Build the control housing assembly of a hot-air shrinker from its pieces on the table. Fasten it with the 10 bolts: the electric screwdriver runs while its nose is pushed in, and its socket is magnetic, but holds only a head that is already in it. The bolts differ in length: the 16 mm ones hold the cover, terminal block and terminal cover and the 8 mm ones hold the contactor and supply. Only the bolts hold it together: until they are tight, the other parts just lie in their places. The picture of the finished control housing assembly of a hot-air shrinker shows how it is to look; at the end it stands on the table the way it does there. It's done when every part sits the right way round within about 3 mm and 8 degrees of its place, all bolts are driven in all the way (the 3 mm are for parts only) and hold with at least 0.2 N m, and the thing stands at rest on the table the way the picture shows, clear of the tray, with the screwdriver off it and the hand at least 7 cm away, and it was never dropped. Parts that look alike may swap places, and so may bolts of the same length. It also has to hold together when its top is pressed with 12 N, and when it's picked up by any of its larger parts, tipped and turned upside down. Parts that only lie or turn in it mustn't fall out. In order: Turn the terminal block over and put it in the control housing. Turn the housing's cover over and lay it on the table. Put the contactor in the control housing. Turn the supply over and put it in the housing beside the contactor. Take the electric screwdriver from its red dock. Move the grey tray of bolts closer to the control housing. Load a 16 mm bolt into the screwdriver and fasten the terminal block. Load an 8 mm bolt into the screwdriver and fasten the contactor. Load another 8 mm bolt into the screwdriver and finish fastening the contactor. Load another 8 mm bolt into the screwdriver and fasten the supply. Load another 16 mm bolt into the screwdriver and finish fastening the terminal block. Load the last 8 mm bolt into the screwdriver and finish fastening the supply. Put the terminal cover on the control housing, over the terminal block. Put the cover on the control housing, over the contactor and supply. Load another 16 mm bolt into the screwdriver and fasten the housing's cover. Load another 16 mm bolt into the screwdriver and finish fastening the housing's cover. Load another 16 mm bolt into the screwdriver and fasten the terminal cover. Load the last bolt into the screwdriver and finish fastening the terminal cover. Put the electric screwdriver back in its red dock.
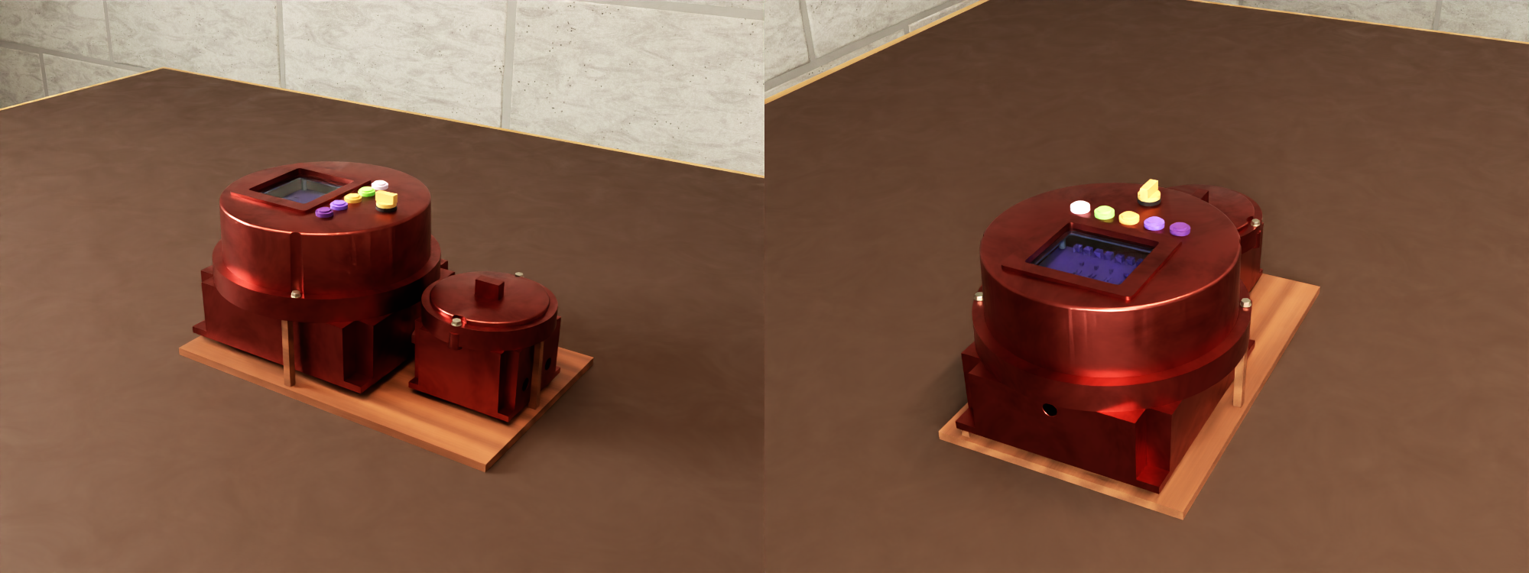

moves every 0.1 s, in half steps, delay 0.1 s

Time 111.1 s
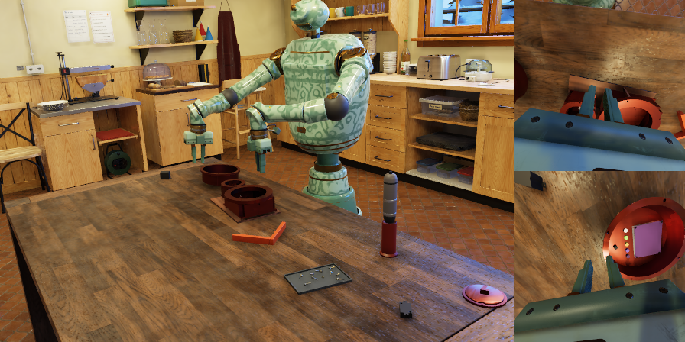C517 R434634720492600497594509534025e466578788 L499633671500600500542500409016e564571641

hold
hold
hold
hold
L500500500
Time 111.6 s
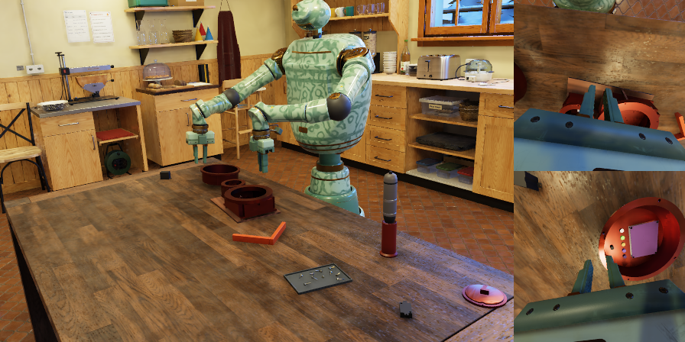C517 R434634720492600497594508534025e466578788 L499633671500600500541500409016e564571642

hold
hold
hold
hold
hold
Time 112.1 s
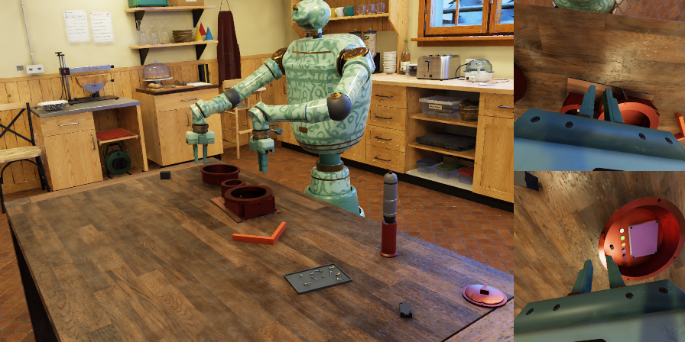C517 R434634720492600497594508534025e466578788 L498633671500600500541500409016e564571642

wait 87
R502504501
R503514500
R504524498
R502532497
R501534498
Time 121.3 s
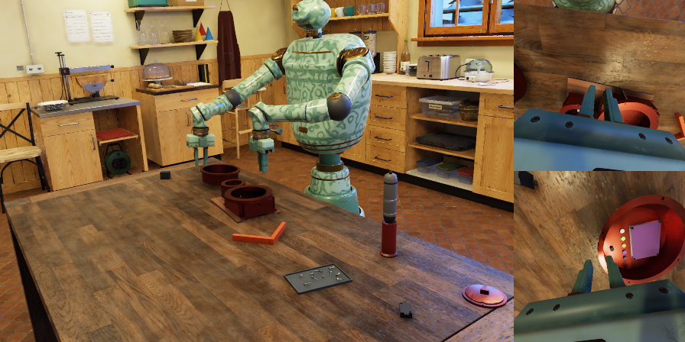C517 R434639719492600497594508534025e467580787 L498633671500600500541500409016e564571642

R500532500499500502500
R502526501
R502524501
R501518498
R501512498
